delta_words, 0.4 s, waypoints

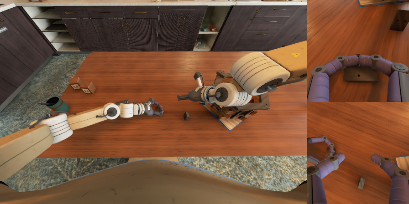R 159 400 324, -24 75 61, 92 -1 38, 48, tips 0 -33 146, 0 32 146. L 55 553 340, 80 48 36, 41 0 -91, 0, tips 0 7 130, 0 -6 130. Base. Head 0 55. Camera 580, 0 82 57, 100 0 0

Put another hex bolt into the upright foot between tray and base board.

R down 1 near 1 open 1t500500500i500501500 L left 2 down 2 tipaway 4 tipright 9t500497498i500508494 B500500500 E500500
